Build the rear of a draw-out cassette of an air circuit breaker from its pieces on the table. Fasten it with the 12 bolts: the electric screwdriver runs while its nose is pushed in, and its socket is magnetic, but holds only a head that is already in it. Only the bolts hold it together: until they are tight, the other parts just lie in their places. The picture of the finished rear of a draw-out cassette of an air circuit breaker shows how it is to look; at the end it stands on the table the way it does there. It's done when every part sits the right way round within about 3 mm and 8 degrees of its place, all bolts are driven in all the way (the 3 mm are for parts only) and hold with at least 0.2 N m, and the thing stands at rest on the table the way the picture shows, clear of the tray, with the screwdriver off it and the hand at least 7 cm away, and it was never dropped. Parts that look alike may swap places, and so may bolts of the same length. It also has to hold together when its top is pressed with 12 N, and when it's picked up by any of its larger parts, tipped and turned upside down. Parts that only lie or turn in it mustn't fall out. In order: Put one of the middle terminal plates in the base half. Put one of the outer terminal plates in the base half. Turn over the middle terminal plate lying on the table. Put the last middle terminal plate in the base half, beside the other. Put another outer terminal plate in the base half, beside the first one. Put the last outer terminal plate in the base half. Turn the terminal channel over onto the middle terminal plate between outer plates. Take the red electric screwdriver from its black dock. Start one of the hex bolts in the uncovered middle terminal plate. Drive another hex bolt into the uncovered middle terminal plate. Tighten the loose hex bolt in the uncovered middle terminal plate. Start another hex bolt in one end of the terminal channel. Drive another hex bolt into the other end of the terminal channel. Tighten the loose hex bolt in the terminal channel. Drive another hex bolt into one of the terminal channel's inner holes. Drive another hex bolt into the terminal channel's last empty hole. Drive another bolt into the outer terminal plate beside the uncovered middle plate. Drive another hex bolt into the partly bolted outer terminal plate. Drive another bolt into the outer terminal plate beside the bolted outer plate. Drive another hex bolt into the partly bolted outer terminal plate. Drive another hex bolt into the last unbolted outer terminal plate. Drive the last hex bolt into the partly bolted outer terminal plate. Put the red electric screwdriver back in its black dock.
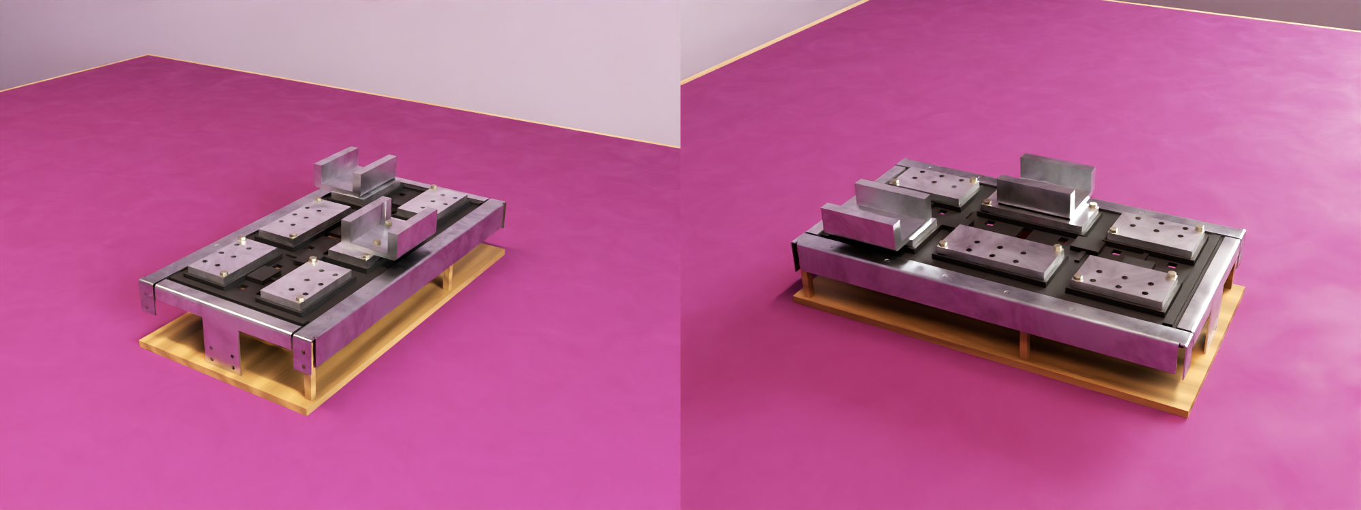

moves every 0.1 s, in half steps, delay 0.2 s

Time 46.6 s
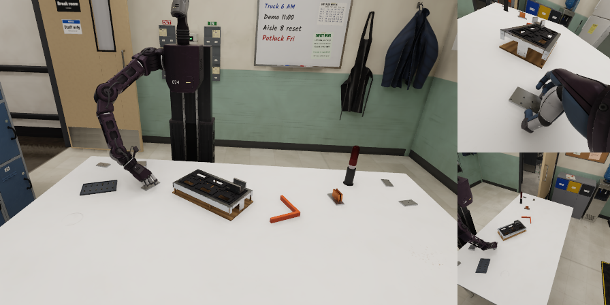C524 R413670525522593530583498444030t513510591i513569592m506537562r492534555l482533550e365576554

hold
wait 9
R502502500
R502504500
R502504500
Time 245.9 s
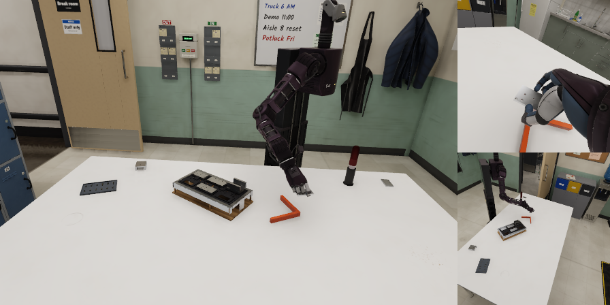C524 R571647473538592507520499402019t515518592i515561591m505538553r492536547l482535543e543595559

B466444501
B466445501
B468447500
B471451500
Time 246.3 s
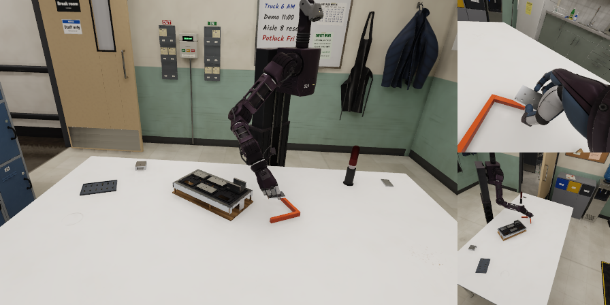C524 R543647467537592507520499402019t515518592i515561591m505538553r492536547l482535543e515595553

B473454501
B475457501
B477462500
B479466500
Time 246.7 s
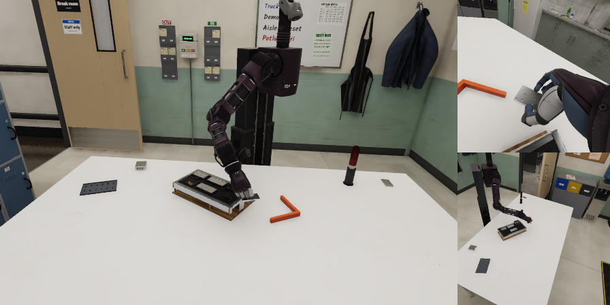C524 R520647463538592507520499402019t515518592i515561591m505538553r492536547l482535543e490595548

B482470500
B485474501
B487478501
B490483500
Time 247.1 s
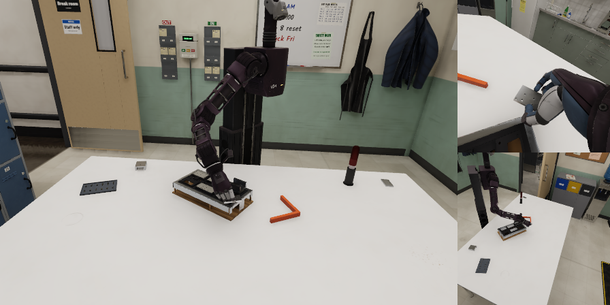C524 R504647460538592507520499402019t515518592i515561591m505538553r492536547l482535543e473595545

B493488500
B496494500
hold
hold
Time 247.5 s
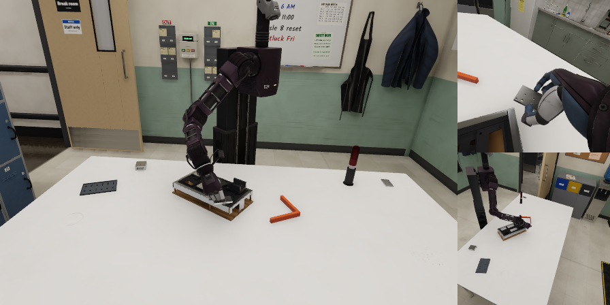C524 R496647458538592507520499402019t515518592i515561591m505538553r492536547l482535543e465595543

hold
hold
hold
hold
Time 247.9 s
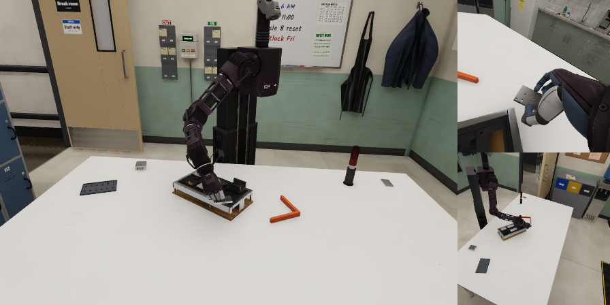C524 R497647459537592507520499402019t515518592i515561591m505538553r492536547l482535543e464595543

hold
hold
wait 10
Rt500516494
R502498500
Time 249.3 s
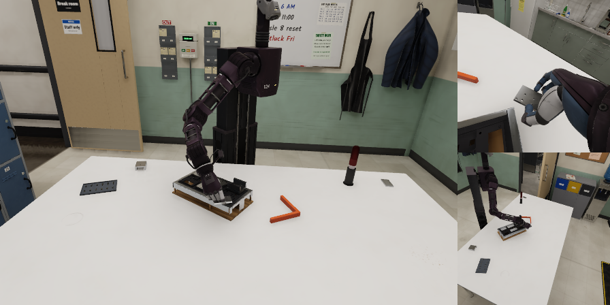C524 R496647458538592507520499402019t515518592i515561591m505538553r492536547l482535543e464595543

R503496497497500503500
R504492491493498506500
R507490486490498509500
R508486482487496513500
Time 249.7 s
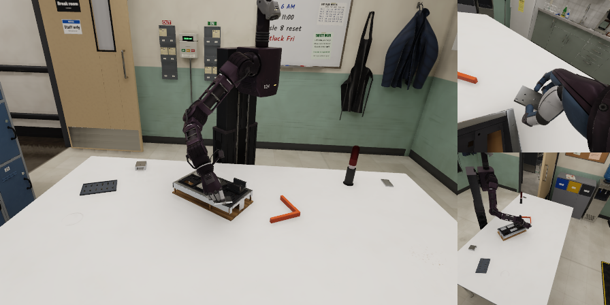C524 R497647458537593506520498402019t514518591i515561592m505538553r492536547l482535543e464595543

R509484477483496516500
R508482473480494519500t502516494
R507480468476494522500
R508480465475492522500
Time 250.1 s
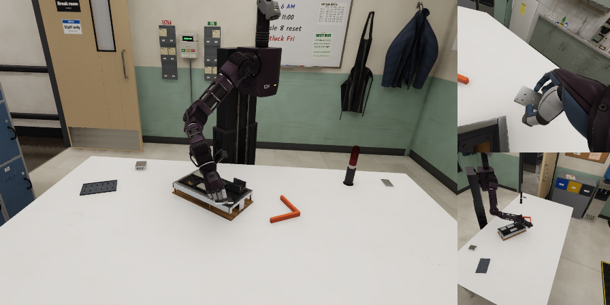C524 R498645453528596497523490403019t514518591i515561592m505538553r492536547l482535543e465595542

R514482466473490523500
R517482467472488521500
R523482474474484519500
R525480478473482517500
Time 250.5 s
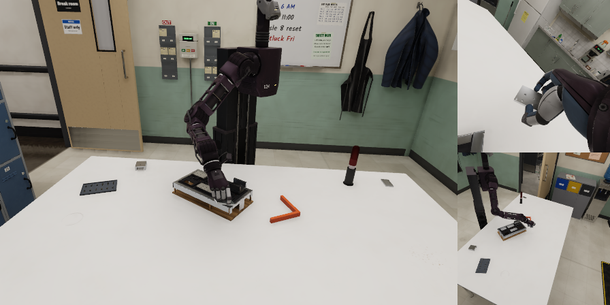C524 R499641446513597481532478408019t514518592i515561592m505538553r492536547l482535543e466595540

R526480481473480517500
R527478483473478515500
R528478487473476515500
R529480491474474512500
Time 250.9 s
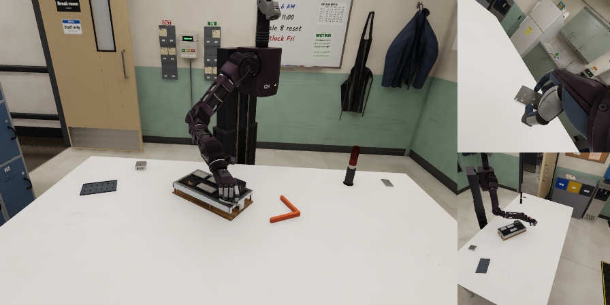C524 R504637440505593464547466418019t514518592i515561592m505538553r492536547l482535543e468595538

R531486499478472511500
R532490505482470510500
R534494513484468510500
R537496516484466510500
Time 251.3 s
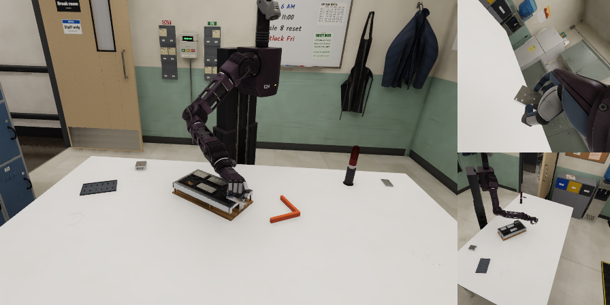C524 R510633439506586450564458435019t515518592i515561592m505538553r492536547l482535543e465591535

R533496519486466510500
R525494521488468509500
R521496526490466511500
R520502532492464510500
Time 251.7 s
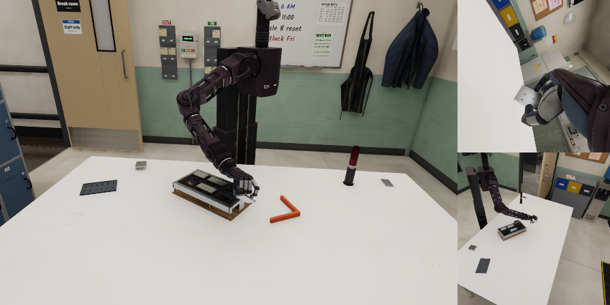C524 R517633441512581442580457457019t515518592i515561592m505538553r492536547l482535543e461574523

R514504540496464511500
R509510545500464510500
R503514547503462512500
R499518548503462512500
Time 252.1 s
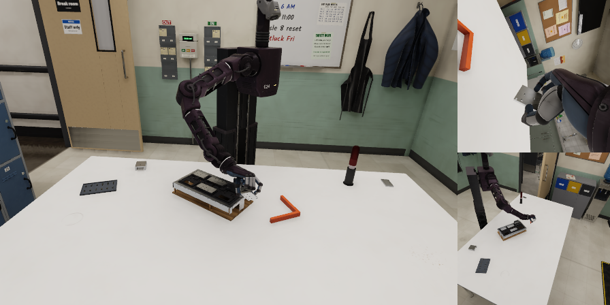C524 R520633447520579442590462480019t515518592i515561592m505538553r492536547l482535543e462563517

R499518549503464512500
R500518551505464511500
R497516548505464513500
R489514550508466515500
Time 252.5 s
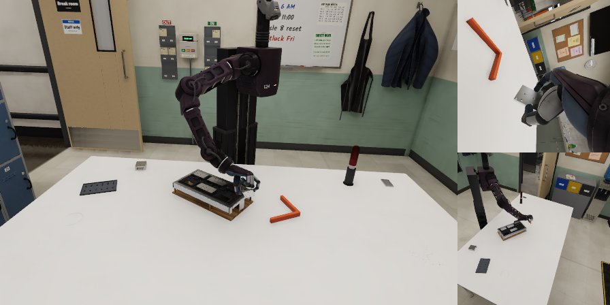C524 R520637457528582449595469503019t515518591i515561592m505538553r492536547l482535543e462560515

R482510554512468516500
R472504556514468517500
R462502556516470517500
R458502555517470519500
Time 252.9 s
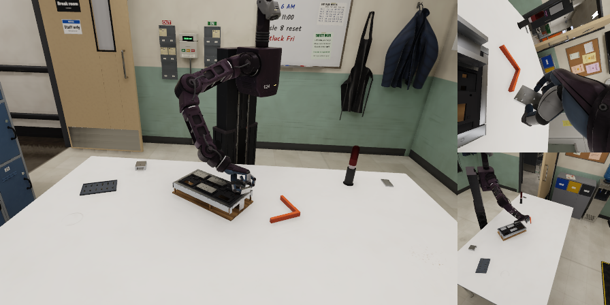C524 R518641468530587462595478524019t515518591i515561592m505538553r492536547l482535543e462557514

R455504554517470519500
R453504552517470519500
R453502552517472519500
R451502553517472521500
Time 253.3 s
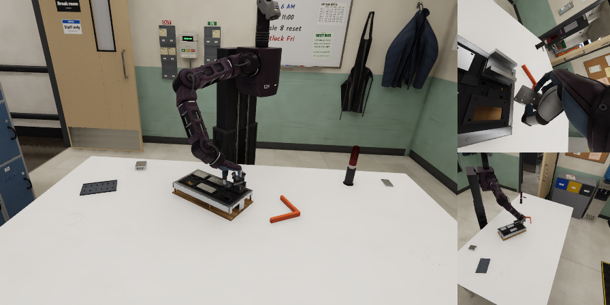C524 R508642479525594478590486542019t515518591i515561592m505538553r492536547l482535543e460553515

R446504550519476520500
R441506547520478522500t500515494
R436508544522480524500
R432510543522480525500
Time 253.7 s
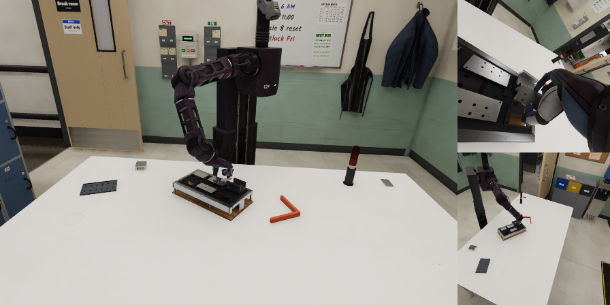C524 R497643490514599493582492557018t515518591i515561592m505538553r492536547l482535543e459550515

R426514542522480525500
R426514542521482526500
R428512542521482526500
R431510539520484524500
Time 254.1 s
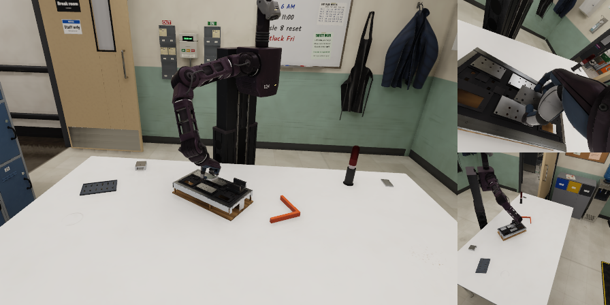C524 R481646499496600509574497567018t514518591i515561592m505538553r492536547l482535543e459551515

R440512535517486521500
R450512530514488517500t501515494
R459510526512488516500
R470512520509492512500
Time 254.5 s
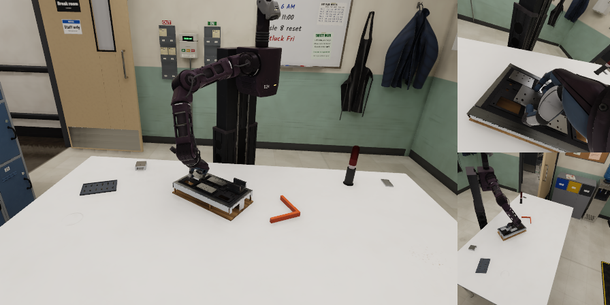C524 R467649507480596520567499574018t514518591i515561592m505538553r492536547l482535543e460554516

R480518513506494507500
R489520507503496503500
R497518505
R500514502500500502500
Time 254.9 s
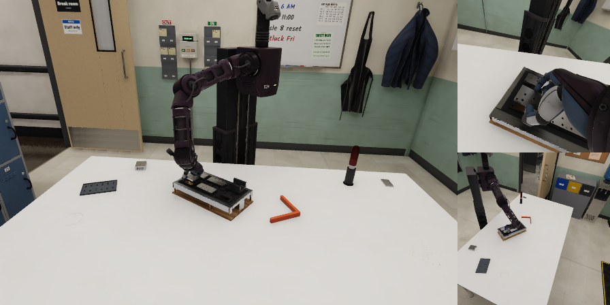C524 R461652510472593524563499578018t514518591i515561592m505538553r492536547l482535543e461557516

hold
hold
hold
hold
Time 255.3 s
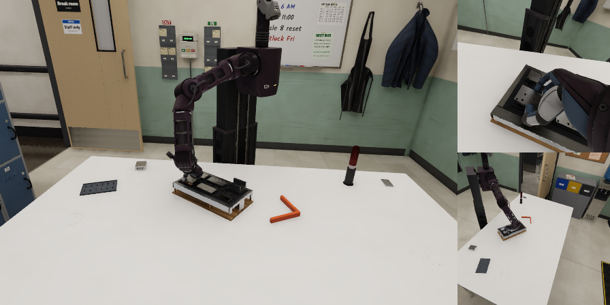C524 R460654511471592525563499578018t514518591i515561592m505538553r492536547l482535543e462561516

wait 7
Rt501514495i501486494
R502500501t501512496i501488495
R502502501500500498500t501511496i501490495
R501506504497498497500t500510496
R501506504497498495500t500509496i501491496
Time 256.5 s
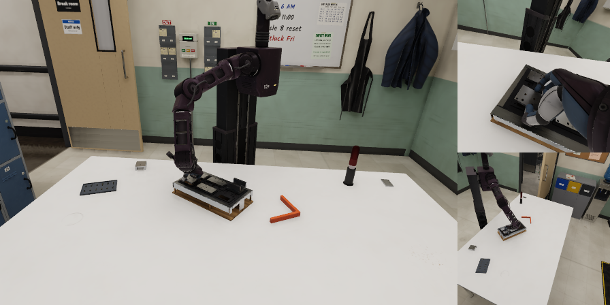C524 R460655511471592525563499578018t514518591i514561591m505538553r492536547l482535543e462561516

R500506502497498495500t500509497i501492497
R502506501
R502504501t500508497
hold
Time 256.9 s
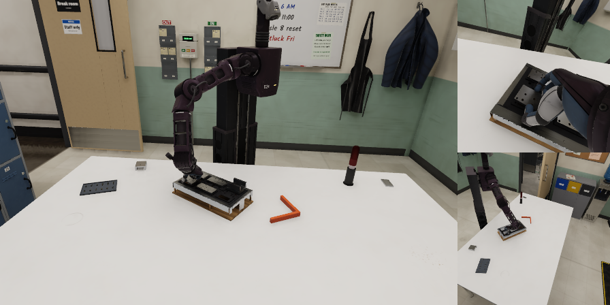C524 R460656511474594523562498579019t515518591i514560591m505538553r492536547l482535543e462561516

Ri501493497
hold
hold
hold
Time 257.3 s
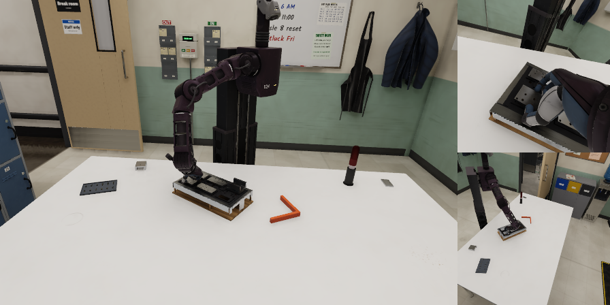C524 R460657511474594523562498579019t514518591i514560591m505538553r492536547l482535543e462562516

hold
hold
Rt499507498
hold
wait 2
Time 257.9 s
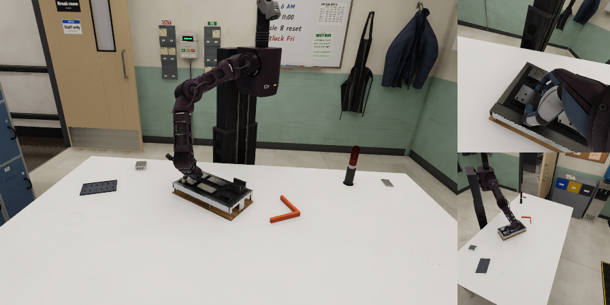C524 R460657511474594522562498579019t514518591i514561591m505538553r492536547l482535543e462562516

R500498502
R500498502500498498500
R500498502498498499500
R500496502498496499500
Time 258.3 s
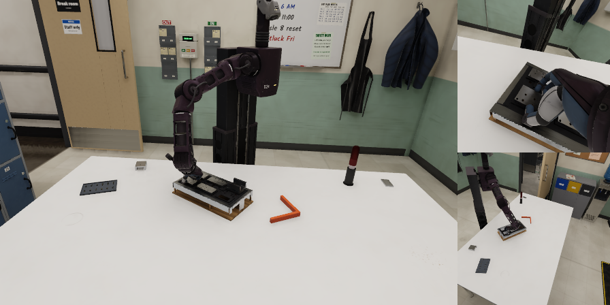C524 R460657511474594522562498579019t513518591i514561591m505538553r492536547l482535543e462562516

R500496502498496499500
hold
R502498501
hold
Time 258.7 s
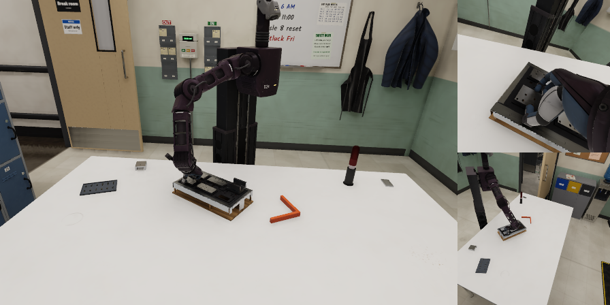C524 R460657511475595521560498580019t513518591i514561591m505538553r492536547l482535543e461561516

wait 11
R502498501498500499500
R502496501496500499500
R500496502496500499500
R500498502496500499500
